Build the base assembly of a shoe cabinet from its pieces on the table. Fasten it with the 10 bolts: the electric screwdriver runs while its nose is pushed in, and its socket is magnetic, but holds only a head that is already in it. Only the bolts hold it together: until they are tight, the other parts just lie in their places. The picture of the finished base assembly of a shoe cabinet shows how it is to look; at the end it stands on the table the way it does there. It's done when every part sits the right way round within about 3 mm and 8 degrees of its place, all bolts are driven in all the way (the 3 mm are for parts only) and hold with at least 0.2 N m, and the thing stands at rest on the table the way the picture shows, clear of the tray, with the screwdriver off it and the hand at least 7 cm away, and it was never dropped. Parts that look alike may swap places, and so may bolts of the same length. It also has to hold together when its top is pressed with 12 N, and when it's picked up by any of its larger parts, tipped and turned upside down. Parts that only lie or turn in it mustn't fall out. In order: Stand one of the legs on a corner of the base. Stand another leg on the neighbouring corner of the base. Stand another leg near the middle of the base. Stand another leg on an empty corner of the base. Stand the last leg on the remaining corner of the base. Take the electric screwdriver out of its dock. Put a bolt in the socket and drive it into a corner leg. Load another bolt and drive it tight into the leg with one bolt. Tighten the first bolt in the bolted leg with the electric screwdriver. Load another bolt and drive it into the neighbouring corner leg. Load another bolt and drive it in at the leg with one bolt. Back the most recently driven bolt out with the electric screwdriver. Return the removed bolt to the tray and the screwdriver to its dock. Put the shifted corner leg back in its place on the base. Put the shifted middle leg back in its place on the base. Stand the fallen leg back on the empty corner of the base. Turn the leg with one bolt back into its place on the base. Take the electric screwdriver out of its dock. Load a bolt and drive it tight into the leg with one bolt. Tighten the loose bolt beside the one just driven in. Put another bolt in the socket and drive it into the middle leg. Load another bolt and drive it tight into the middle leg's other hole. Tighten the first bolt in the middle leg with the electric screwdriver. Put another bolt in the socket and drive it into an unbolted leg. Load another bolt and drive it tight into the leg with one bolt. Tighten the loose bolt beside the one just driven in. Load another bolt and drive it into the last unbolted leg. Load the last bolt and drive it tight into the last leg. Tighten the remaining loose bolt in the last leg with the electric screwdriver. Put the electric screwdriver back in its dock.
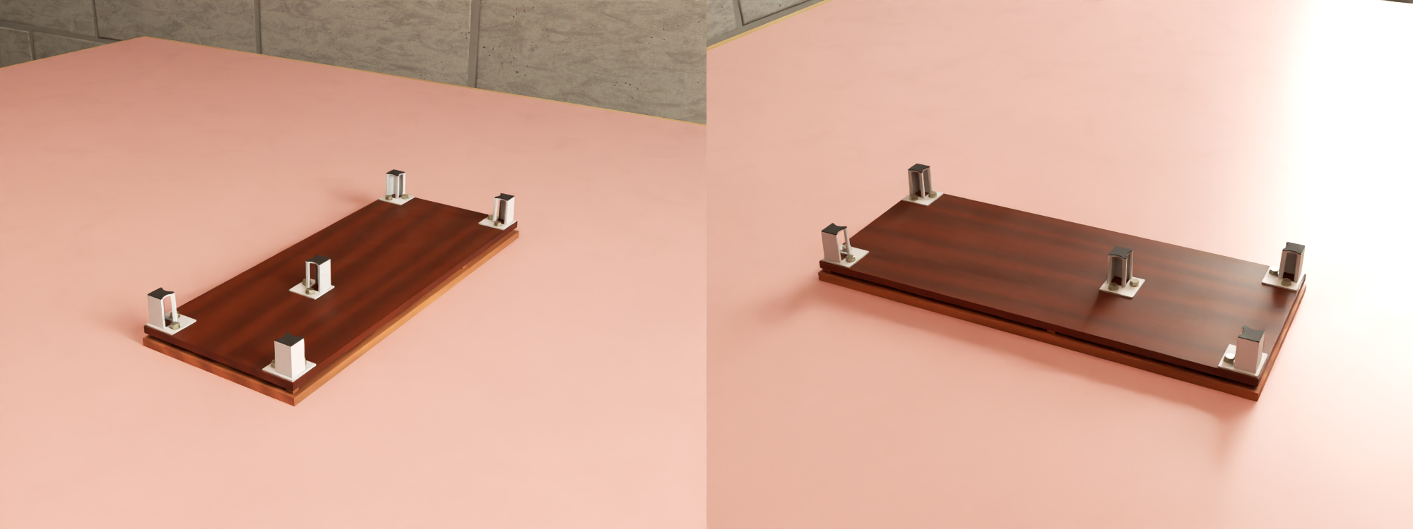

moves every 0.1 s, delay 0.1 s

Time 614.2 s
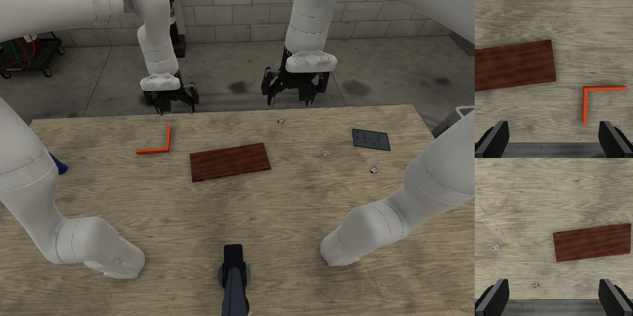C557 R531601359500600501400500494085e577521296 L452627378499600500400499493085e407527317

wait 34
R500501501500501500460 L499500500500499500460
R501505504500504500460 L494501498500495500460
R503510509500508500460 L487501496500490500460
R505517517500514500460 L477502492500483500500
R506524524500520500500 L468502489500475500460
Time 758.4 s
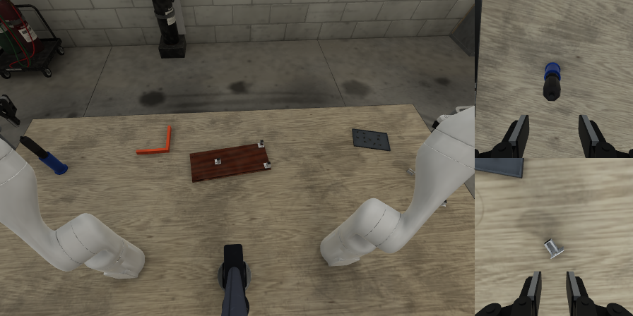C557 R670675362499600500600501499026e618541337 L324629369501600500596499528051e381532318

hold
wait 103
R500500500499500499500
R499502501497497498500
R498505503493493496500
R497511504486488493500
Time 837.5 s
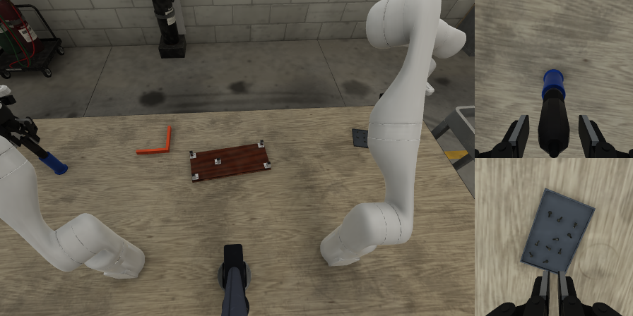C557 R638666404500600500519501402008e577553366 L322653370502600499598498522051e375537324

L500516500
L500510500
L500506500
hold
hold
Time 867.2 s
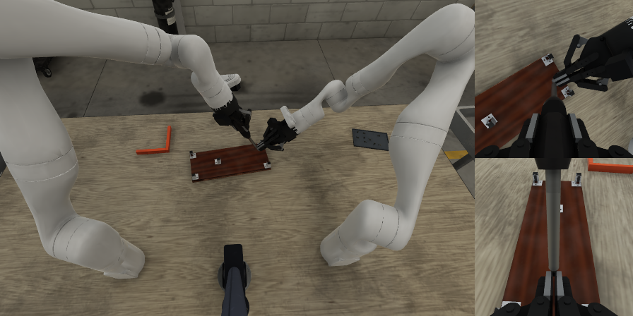C557 R520680383426565482477500597002e608562368 L501645379541591508583467454028e419532328

L500499500513530503500
L502499500512527502500
L500499501511525502500
L500500500510524502500
L501499500510521502500
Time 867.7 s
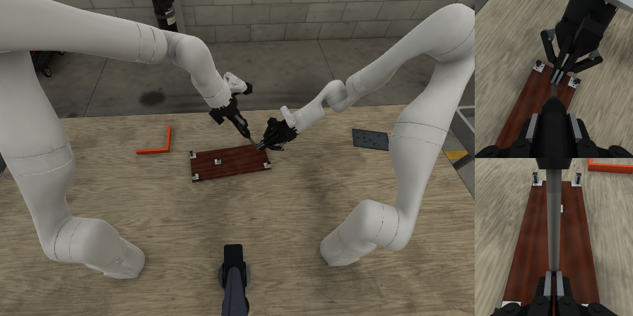C557 R520680383426565483477500597002e609562368 L502645379541591508553483417028e414534332

L501499500508517502500
L501499500503506501500
L500500501496490499500
L501500500491480497500
L500500500489476497500
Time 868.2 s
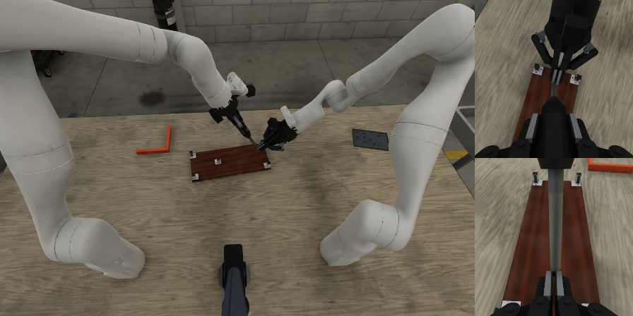C557 R520680383426565483477500597002e609562368 L502645380541591508546487412028e413534334

L499500500489475497500
L500500500489476498500
L499500500489476498500
L500500500489476497500
L500500500490475497500
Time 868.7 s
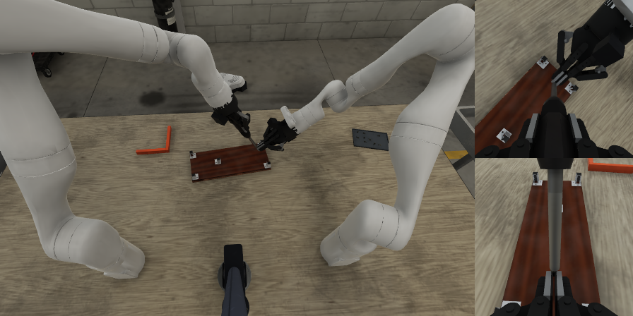C557 R520680383426565482477500597002e609562368 L502645380541591508578469446028e417533330

L500500500490476498500
L500500500489476498500
L499501501489476497500
L500500500492480498500
L501500500496490499500
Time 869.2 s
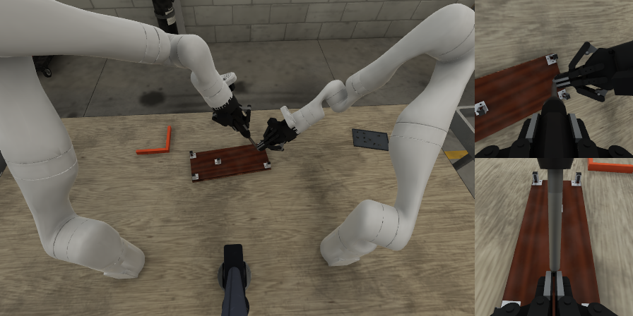C557 R520680383426565483477500597002e609562368 L501646380542590509591458495028e421531327

L501500500499497500500
hold
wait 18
L500500500
L499498500
L499497499
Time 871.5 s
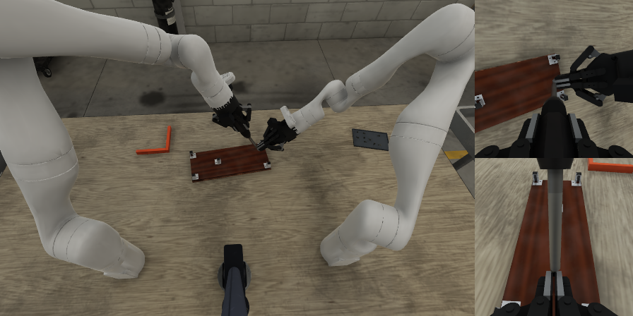C557 R520680383426565483477500597002e608562368 L501645380542591509591458498028e421531326

L500498500
L501500500501502500500
L501500500503508501500
L501500500506514501500e492503507
L501500500510522502500
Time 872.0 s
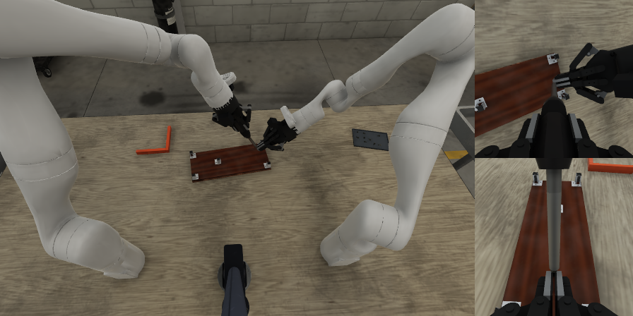C557 R520680383426565482477500597002e609562368 L501645379541591508591460489028e421531326

L500500500513528502500
L500499500514530503500
L500499500513530503500
L500499500513529503500
L500500500512526502500e489505510
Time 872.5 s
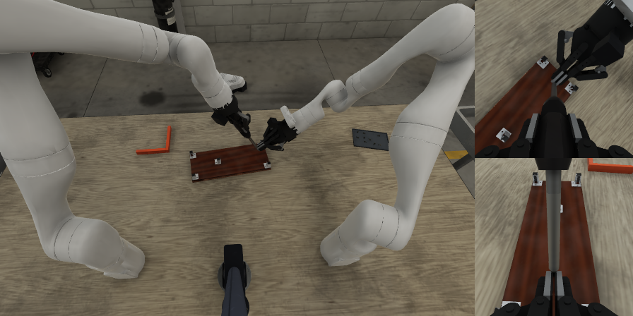C557 R520680383426565483477500597002e609562368 L502645379541591508570475433028e415533331

L500500500511524502500
L500500500510524502500
L501499500509522502500
L501499500507516502500
L501500500502504501500
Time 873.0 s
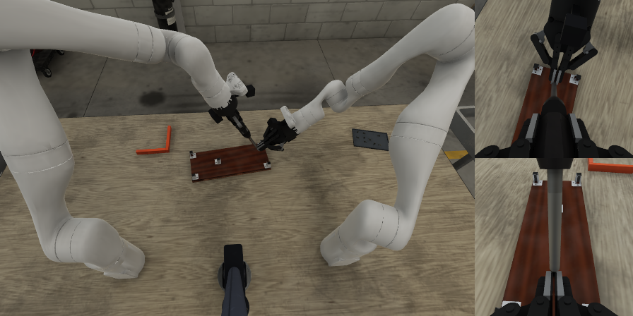C557 R520680383426565482477500597002e609562368 L502645379541591508538491408028e411535335

L500500499495489499500
L500500499491479497500
L500500500490476497500
L500500501489476498500
L500500500489476498500
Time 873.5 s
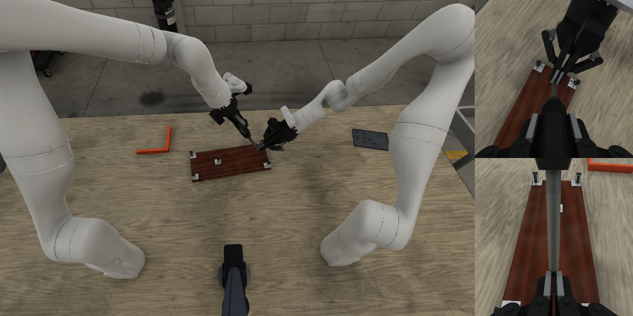C557 R520680383426565483477500597002e609562368 L502645379541591508561479424028e413534333

L500500500490475497500
L500500500490475497500
L500500500489476498500
L499500501489476498500
L500499500490476497500
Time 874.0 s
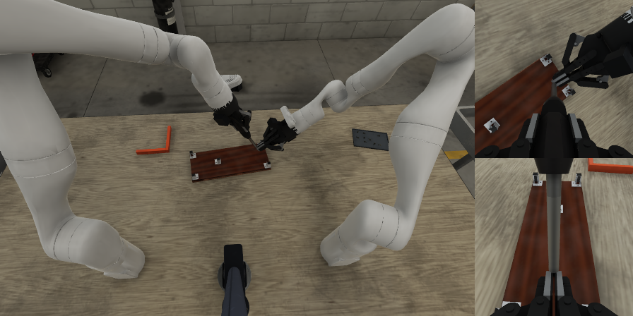C557 R520680383426565482477500597002e609562368 L502646379541591508586464465028e417532330

L500499500490476497500
L500499500492481499500
L500499500496491500500
L500500500
hold
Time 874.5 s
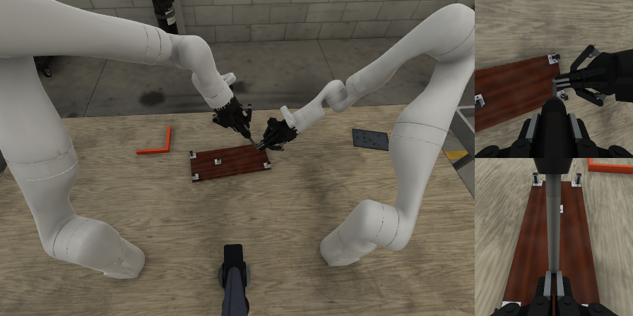C557 R520680383426565482477500597002e609562368 L502646379541591509591459497028e421531327

L500500500500500500500
hold
hold
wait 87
R500500500500500500507
hold
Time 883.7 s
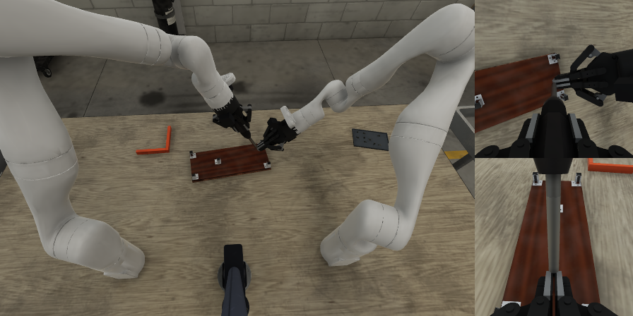C557 R520680383426565482477500597002e609562368 L502646379542591509591459497028e420531327

hold
hold
hold
R502499501
R505498501 L500498500
R507496502501498499500 L498497500
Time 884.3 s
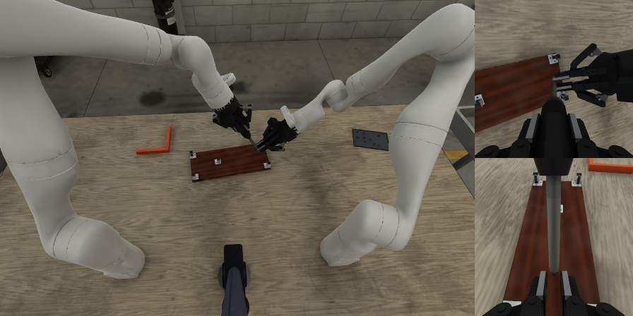C557 R521680383426565482477500597013e609562367 L502646379541591509591459497028e421531327

R506495502501494498500 L496494500
R502496500502487496500 L490491499
R496499499502480495500 L483488498
R488501497502473495500 L473485498
R484503496501468495500 L467484498
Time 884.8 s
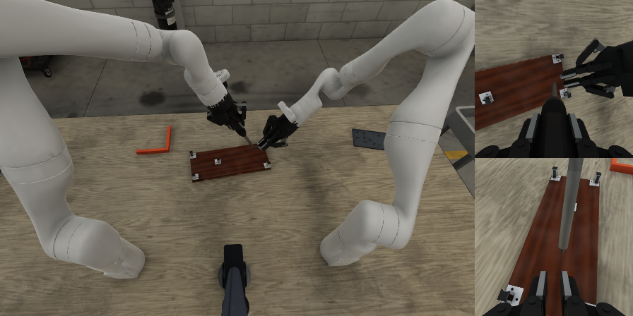C557 R521678384437570466451499587013e597560370 L494641379541591509591459497028e416529322

R481503495499466497500e448523526 L469486499499500501500
R482503495497466499500 L476490497499500502500
R483504495495468501500 L492495496499499504500
R484506495494471503500 L507499496498499506500
R486510496494477504500 L522502494497499508500
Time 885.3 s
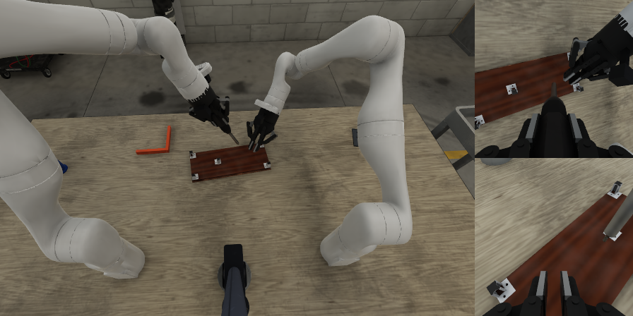C557 R513679382464569437414501551013e578572381 L485637377538592508593462499028e412526316

R489513497494482504500 L531504494498499509500
R493517499496489502500 L539505493498499510500
R496519499497494501500 L544506493497498511500
R498518499 L548507492497498512500
R500514500 L550509491497498513500
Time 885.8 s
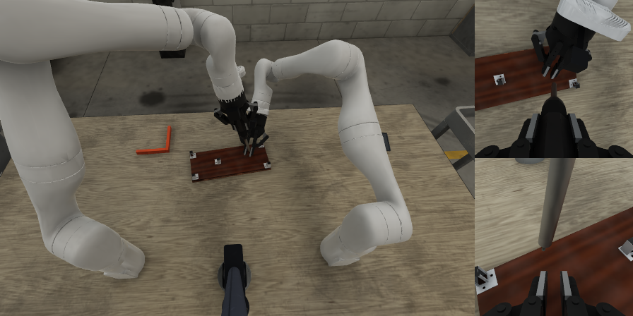C557 R509688381477562425404500529013e566593390 L506639374518598503598482503028e434533327

R499508500 L546510492498498512500
R499505500 L538512494498498510500
L527514496499499507500
L517515496499500504500
L509511498
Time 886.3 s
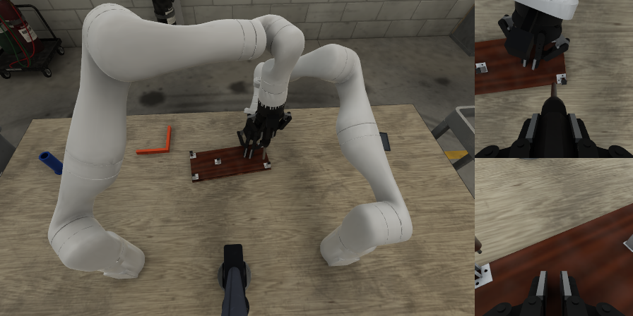C557 R509690381477562425404500529013e565594390 L523645371502600500600498506028e455544333

L503507500
L500504500500500500500
hold
hold
L501498500
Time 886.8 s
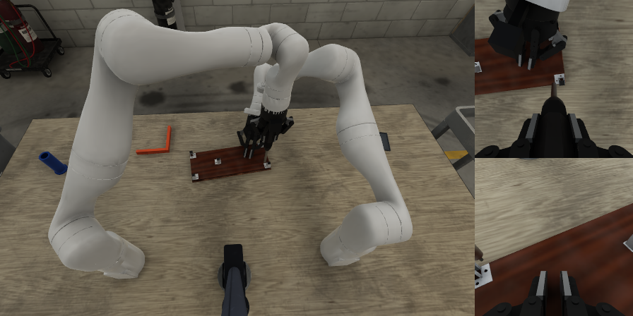C557 R509690381477562425404500529013e565594390 L524649370501600500600499506028e458547334

hold
L500499500
hold
hold
hold
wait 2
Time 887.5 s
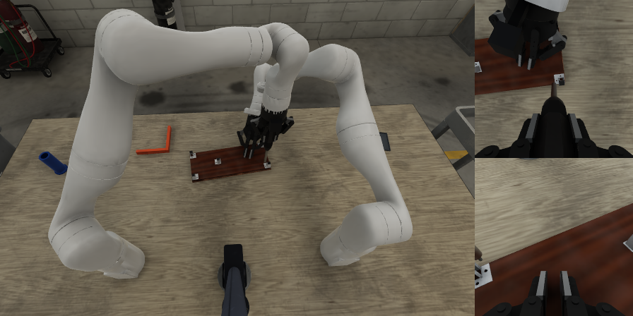C557 R509690381477562425404500529013e565594390 L524648370501600500600499506028e458547334

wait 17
L500500500
L501502500
L502505500
L502507499
L502507499
L502507500
L501507500
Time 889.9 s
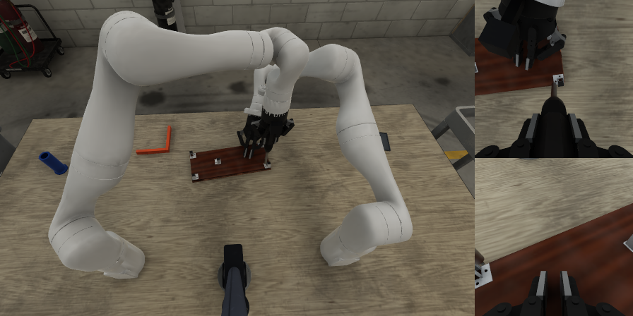C557 R509690381477562425404500529013e565594390 L525651370501600500600499506028e459548335

L501506500
L501503501
L501502501
hold
L500501500e499502503
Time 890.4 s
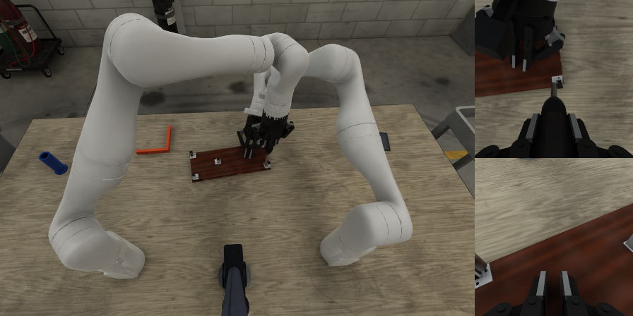C557 R509690381477562425404500529013e565594390 L526654370501600500600499506028e460549335

L500501499
hold
L501500499
hold
L501500500
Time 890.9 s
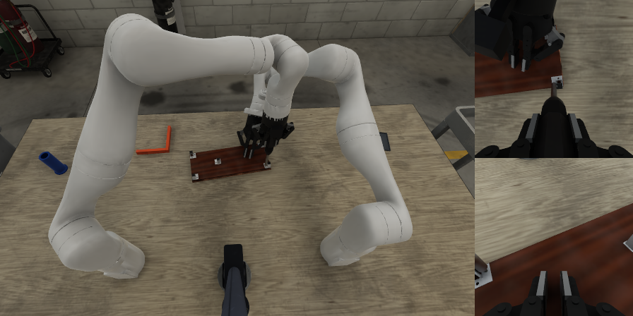C557 R509690381477562425404500529013e565594390 L526655370501600500600499506028e460549336

L502499501
L501500501
L500500501
L499499501
L498498500
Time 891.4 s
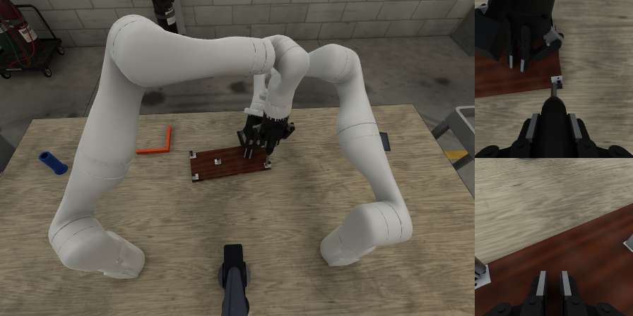C557 R509690381477562425404500529013e565594390 L526655370501600500600499506028e460550336

hold
L500499499
L500500499
L500501499
hold
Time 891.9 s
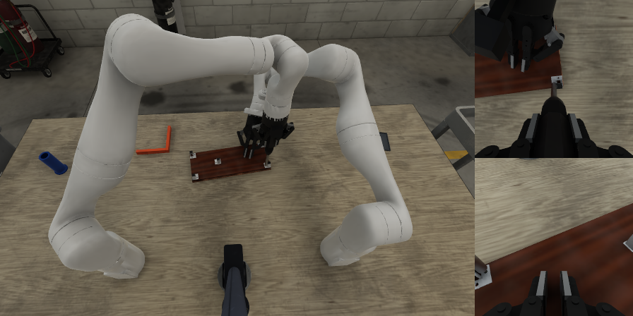C557 R509690381477562425404500529013e565594390 L526655370501600500600499506028e460549336

L499501499
hold
hold
hold
hold
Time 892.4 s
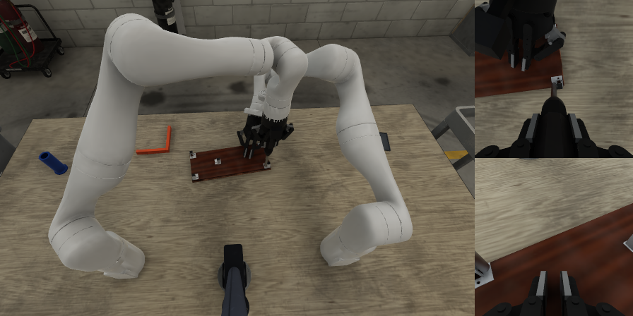C557 R509690381477562425404500529013e565594390 L526656370501600500600499506028e460549336

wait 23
L501499501
L500500500
L499503499
L498505499
L499506500
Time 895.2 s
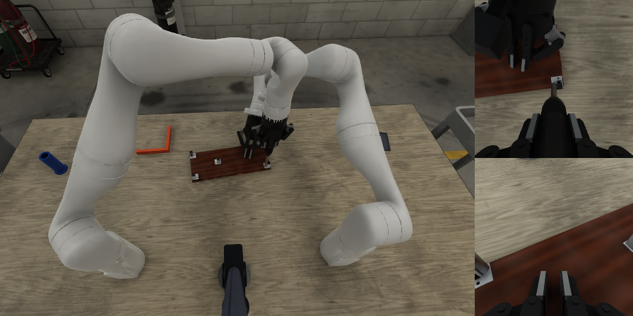C557 R509690381477562425404500529013e565594390 L526656370501600500600499506028e460549336

L499507500
hold
hold
hold
hold
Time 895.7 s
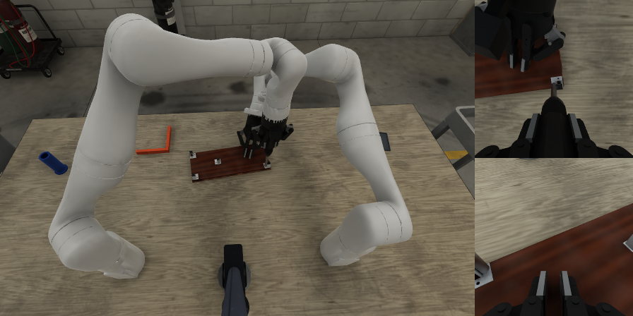C557 R509690381477562425404500529013e565594390 L526657370501600500600499506028e460549336

hold
hold
hold
hold
L500505500
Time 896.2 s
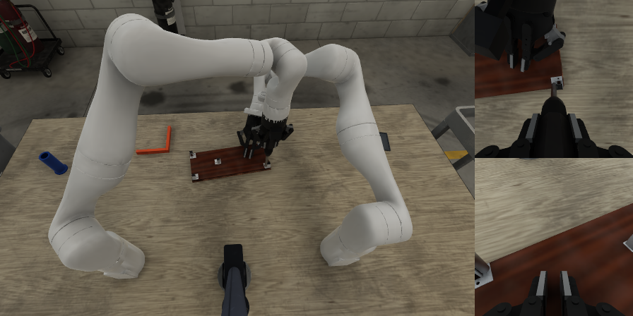C557 R509690381477562425404500529013e565594390 L526657370501600500600499506028e460549336

hold
L499505500
hold
L498504500
L499503500
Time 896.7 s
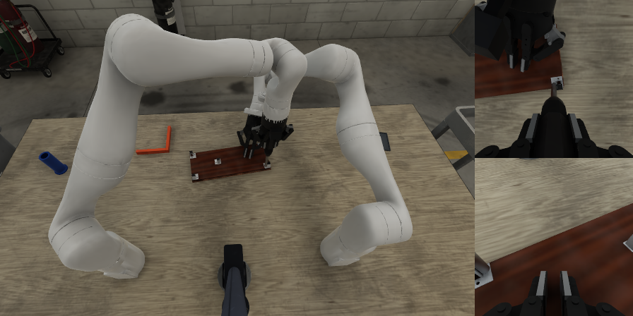C557 R509690381477562425404500529013e565594390 L526657370501600500600499506028e460549336

L500500500
L501498500
hold
L500499500
hold
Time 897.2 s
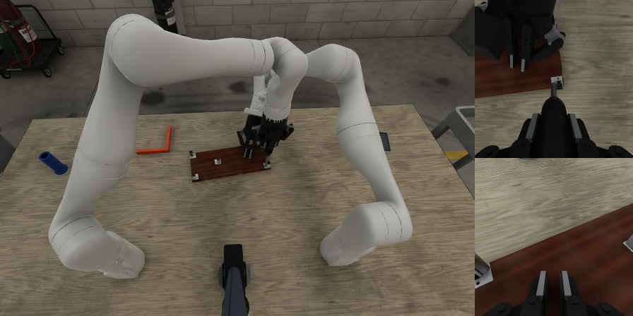C557 R509690381477562425404500529013e565594390 L526656370501600500600499506028e460549336

hold
hold
hold
hold
hold
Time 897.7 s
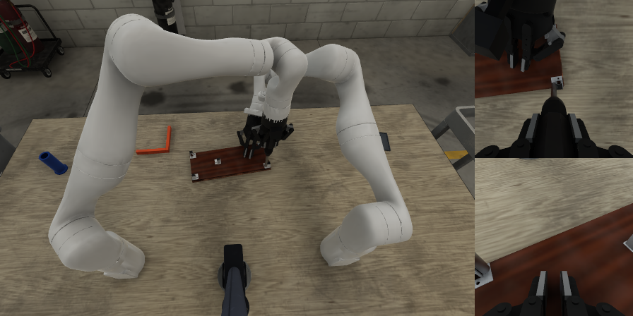C557 R509690381477562425404500529013e565594390 L526656370501600500600499506028e460549336

hold
hold
hold
hold
hold
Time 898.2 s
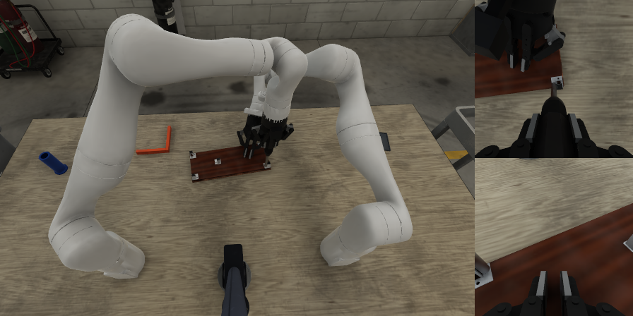C557 R509690381477562425404500529013e565594390 L526656370501600500600499506028e460549336

hold
hold
hold
hold
hold
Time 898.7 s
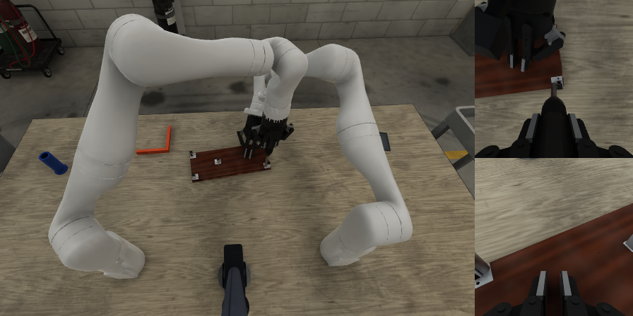C557 R509690381477562425404500529013e565594390 L526656370501600500600499506028e460549336

hold
hold
hold
hold
hold
